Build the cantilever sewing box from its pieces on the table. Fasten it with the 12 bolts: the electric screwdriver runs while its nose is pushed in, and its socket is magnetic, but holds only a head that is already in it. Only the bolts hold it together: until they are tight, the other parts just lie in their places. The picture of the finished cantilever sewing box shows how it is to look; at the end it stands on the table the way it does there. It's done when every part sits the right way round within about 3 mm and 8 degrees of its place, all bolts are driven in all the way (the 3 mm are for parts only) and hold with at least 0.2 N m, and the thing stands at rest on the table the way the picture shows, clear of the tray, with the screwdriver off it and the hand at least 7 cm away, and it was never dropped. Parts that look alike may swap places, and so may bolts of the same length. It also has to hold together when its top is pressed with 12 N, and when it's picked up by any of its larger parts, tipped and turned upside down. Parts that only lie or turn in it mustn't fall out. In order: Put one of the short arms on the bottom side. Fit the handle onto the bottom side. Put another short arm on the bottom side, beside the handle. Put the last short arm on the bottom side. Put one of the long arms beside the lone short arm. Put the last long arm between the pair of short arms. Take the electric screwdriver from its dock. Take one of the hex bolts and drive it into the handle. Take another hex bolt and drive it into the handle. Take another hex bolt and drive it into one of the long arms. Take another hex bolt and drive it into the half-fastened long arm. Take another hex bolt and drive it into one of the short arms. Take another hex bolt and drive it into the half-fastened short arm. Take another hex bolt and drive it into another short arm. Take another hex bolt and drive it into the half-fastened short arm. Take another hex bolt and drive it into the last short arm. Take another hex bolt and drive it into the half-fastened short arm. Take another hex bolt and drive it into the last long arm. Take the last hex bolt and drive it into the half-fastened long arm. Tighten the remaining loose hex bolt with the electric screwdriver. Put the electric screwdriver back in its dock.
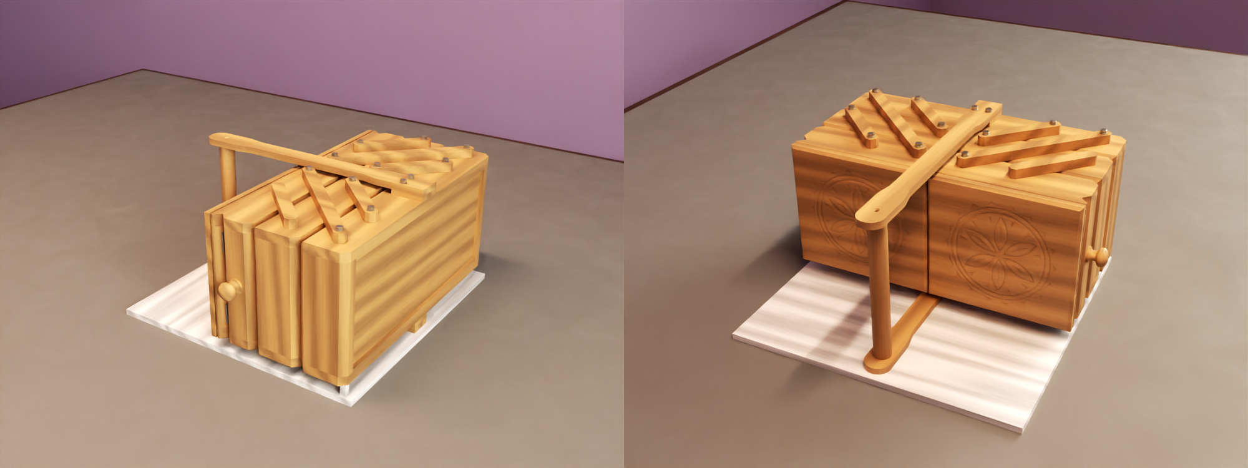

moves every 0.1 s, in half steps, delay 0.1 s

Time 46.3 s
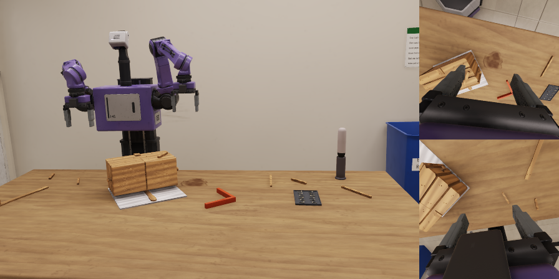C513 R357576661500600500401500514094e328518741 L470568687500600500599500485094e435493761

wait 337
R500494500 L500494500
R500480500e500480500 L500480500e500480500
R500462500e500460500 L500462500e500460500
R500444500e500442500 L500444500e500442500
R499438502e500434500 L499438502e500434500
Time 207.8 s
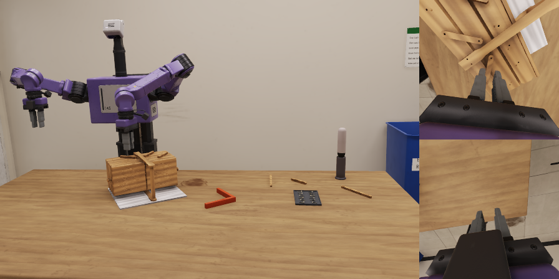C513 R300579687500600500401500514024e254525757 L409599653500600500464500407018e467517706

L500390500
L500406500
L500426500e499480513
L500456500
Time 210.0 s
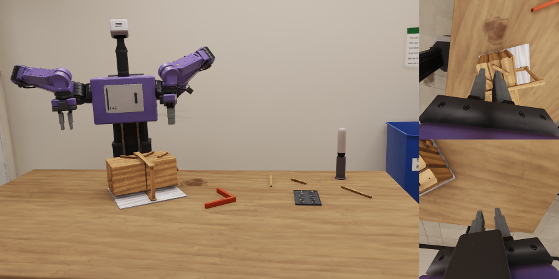C513 R345579664501600500403501477024e276521718 L458578672500600500501500400018e493509744

R528500495500494500500 L524500518500494500500 B500500574
R525500496e519502486 L520500518500494500500 B500500577
R523500499500494500500 L517500519 B500500580
R519500499 L514498517500496500500 B500500582
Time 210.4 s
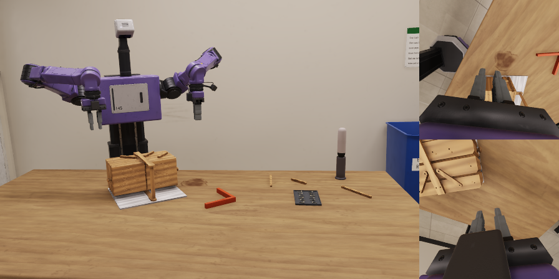C513 R379579659500600501412501453024e298520695 L486579696499600500527500404018e502509773

R515498501 L510498515 B500500584
R512500502500496500500 L508500514500498500500 B500500585
R510500503 L506500510500498500500 B500500585
B500500585
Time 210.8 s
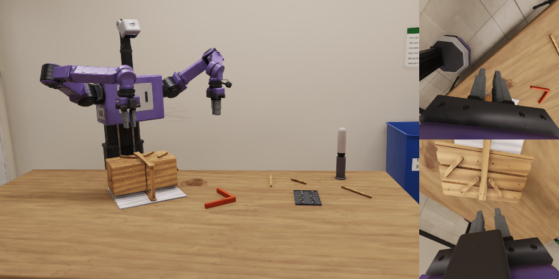C513 R419579664500600501431501428024e335521673 L510579732499600500554500416018e502510815

R502498501498500499500 B500500584
B500500583
R496498500 L497498496 B500500581
R492500498500502500500 L497498494 B500500578
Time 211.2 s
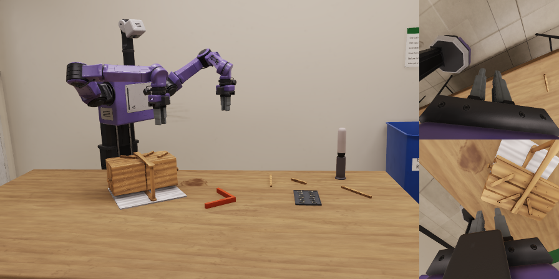C513 R449579677500600500451501413024e366520666 L520579766499600499574500432018e492510844

R489500494 L497500489501502498500 B500500574
R487500491500504500500 L497500485501504498500 B500500570
R483500489500504500500 L497500480 B500500566
R483500486500504500500 L497500476500504500500 B500500562
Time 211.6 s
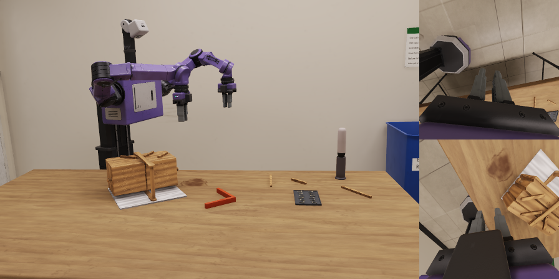C513 R468579691500600501467501406024e385521664 L523579791500600500584500446018e482509860

R481500485500504500500 L498500474500506500500e511502481 B500500557
R481500480500506500500 L502500471500506500500 B500500551
R480500478500506500500 L503498470500506500500 B500500544
R477500476500508500500 L503500465500506500500 B500500538
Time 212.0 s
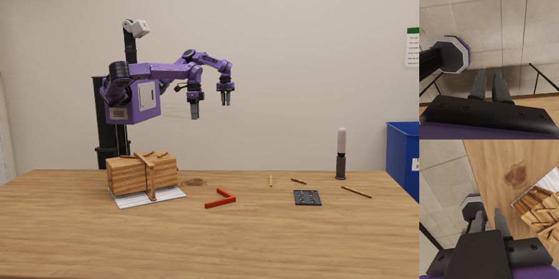C513 R481579704500600501480501402024e404521665 L521579810500600500591500458018e471509874

R476500473500508500500 L502498462500508500500 B500500532
R476500473500508500500 L503500461500508500500 B500500525
R477500471500508500500 L506500460500508500500 B500500518
R475500470500508500500e469514481 L507500458500508500500 B500500511
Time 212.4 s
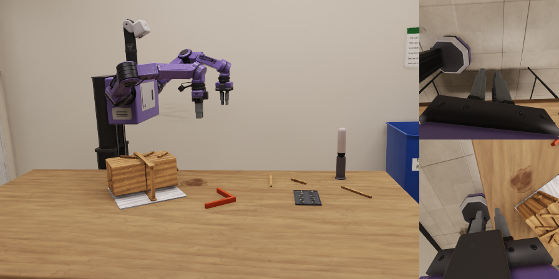C513 R485579709500600500484500401024e412522666 L520579817500600500593500463018e464509878

R474500468500508500500 L507498458500508500500
R475500470500508500500 L506500460500508500500 B504500500
R478500474500508500500 L505498466500508500500 B511500499
R487500482 L505502475 B518500499
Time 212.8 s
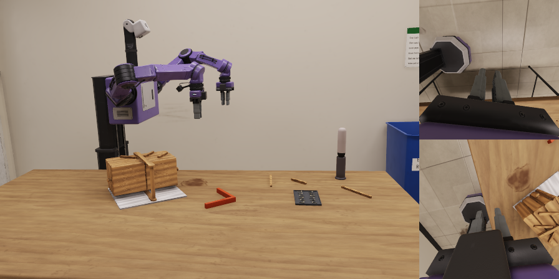C513 R483579705501600500481501402024e410524663 L522578812500600500592500460018e466508874

L509504484 B525500500
R502502496 B532500500
B539500500
B544500500
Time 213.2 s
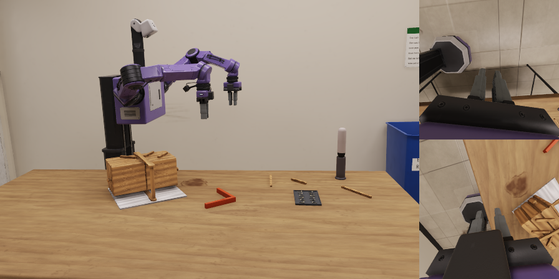C513 R495579700501600500480501402024e422525659 L536578807500600500591500458018e482508868

B550500500
B555500500
B560500500
B563500500
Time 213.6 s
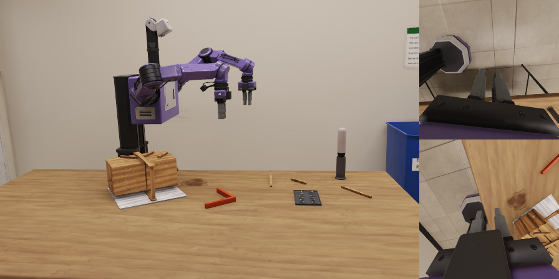C513 R515579696501600500480501402024e438525655 L555578802500600500591500458018e498508865

B567500500
B570500500
B572500500
B572500499
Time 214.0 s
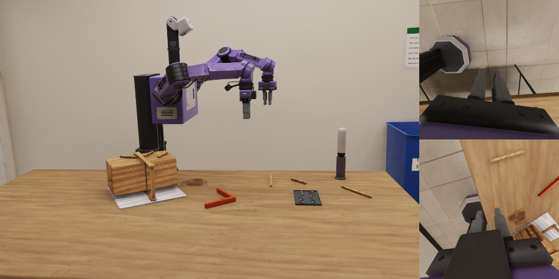C513 R544579690500600500480501402024e467524649 L584578796500600500591500458018e526508859

B573500499
B573500500
B572500500
B570500500
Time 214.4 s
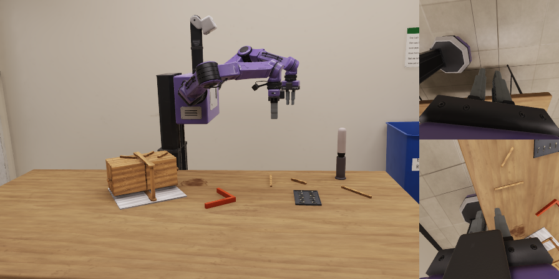C513 R578579683500600500479501402024e505524641 L619578789499600500591501458018e564508850

B567500500
B564500500
B560500500
B556500500
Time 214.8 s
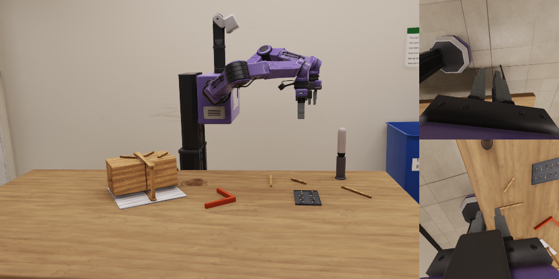C513 R603579677500600500479501402024e526524637 L643579783499600500591501458018e585508846

B551500500
B546500500
B540500500
B534500500
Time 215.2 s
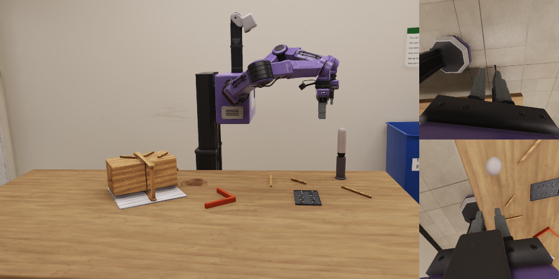C513 R624579673500600501479501402024e548524632 L665579779499600500591501458018e607508841

B527500500
B519500500
B512500500
hold
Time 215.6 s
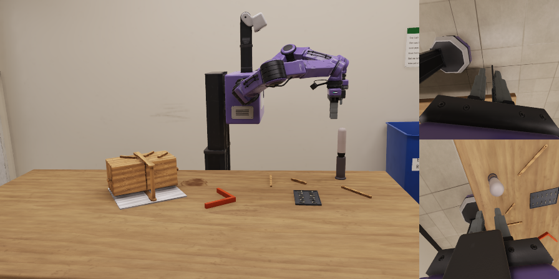C513 R634579671500600501479501402024e560524629 L675579777499600500591501458018e619508839

R496498500 L496498500 B501500497
R491498495500502500500 L497498494498502499500 B500500491
R487500486500504500500 L501498482500504500500 B500500483
R483502477500506500500 L504500468500506500500 B500500476
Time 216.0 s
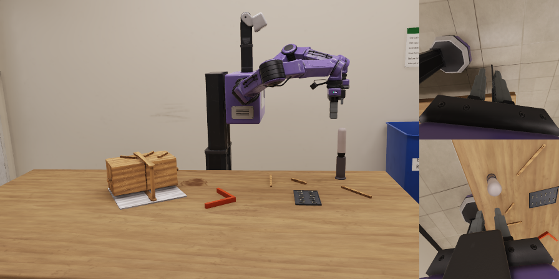C513 R633579669500600500477500403024e559525629 L675578774500600499590500456018e621508837

R477502471500508500500 L503500461500508500500 B500500469
R470500472500508500500 L501500457500508500500e514508471 B500500462
R469500474500508500500 L498500458500508500500 B500500456
R469498478500508500500 L497498460500508500500 B500500450
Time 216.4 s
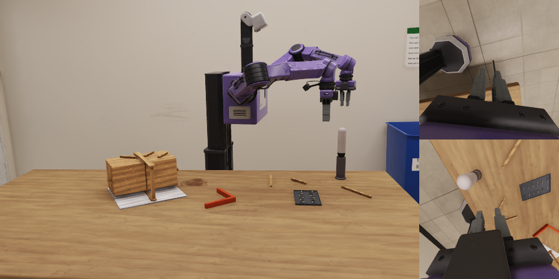C513 R619579656500600500464500407024e543526626 L676579754499600500583501444018e629508825

R470498479500508500500 L496500461500508500500 B500500445
R472500480502508501500 L495500463498508499500 B500500439
R471500482500508500500 L492500464498508499500 B500500434
R472500485 L490500467 B500500429
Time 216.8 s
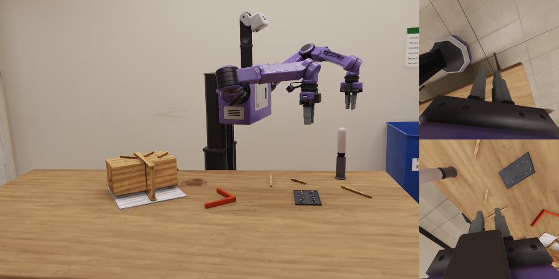C513 R595579640501600501445501417024e516529626 L672579724499600500569501428018e640509804

R472500489500506500500 L491498470500506500500 B500500426
R474500493 L491498475501506498500 B500500423
R478500495499506502500 L491498479 B500500420
R481500497 L489500483500504500500 B500500418
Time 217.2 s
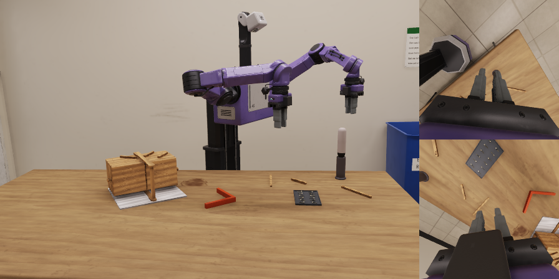C513 R558579628501600500423501436024e475532638 L656578685500600500545500411018e647509768

R483498498500504500500 L489500487500504500500 B500500416
R487498499e490516501 L491500491 B500500415
R488498500500502500500 L492500493 B500500415
R493500501 B500500416
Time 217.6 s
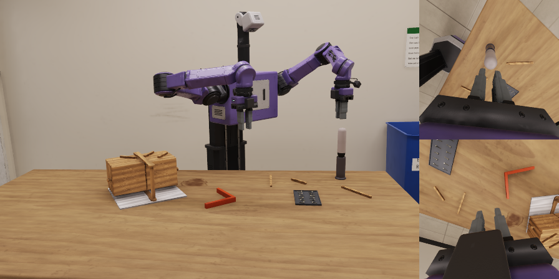C513 R527579626501600500410501456024e452533652 L636578659499600501523501403018e646510745

B500500416
R502500501 B500500417
R504500500 L504498502 B500500420
R507500499500498500500 L509498505 B500500423
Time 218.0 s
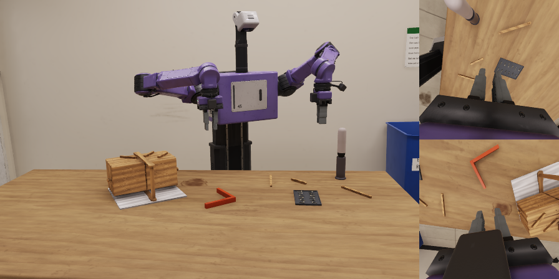C513 R490579633501600500401501483024e423534683 L604579635500600501495501400018e636509711

R511500497 L512500507500498500500 B500500426
R516498495500496500500 L516500509500496500500 B500500430
R518498492500496500500 L520500509 B500500435
R521498491500496500500 L523500508499494502500 B500500440
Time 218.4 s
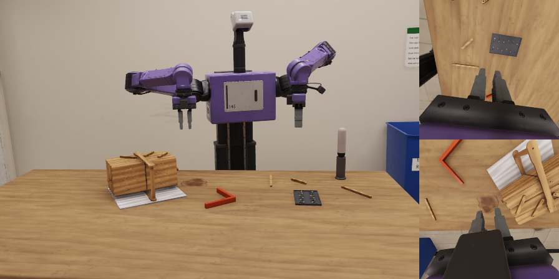C513 R467579645501600500400501502024e410533707 L579578624500600501475501403018e625509692

R522500489500496500500 L526500510e523504512 B500500445
R524500486500494500500 L529500509500494500500 B500500450
R525500484500494500500 L532498508500494500500 B500500457
R527498480500492500500 L533498507500492500500 B500500463
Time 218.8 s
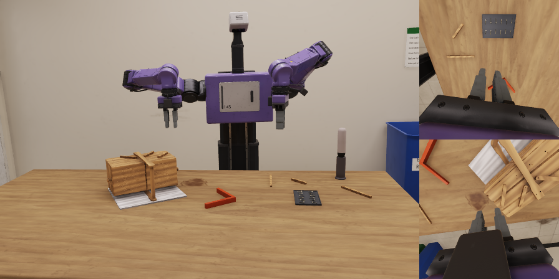C513 R455579653501600500401501514024e406532720 L563579620500600500464500407018e620509683

R528500479500492500500 L537500507500492500500 B500500470
R530500478500492500500 L539500508500492500500 B500500477
R531500476500492500500 L542500507500492500500 B500500484
R532498474500492500500 L542500507500492500500 B500500491
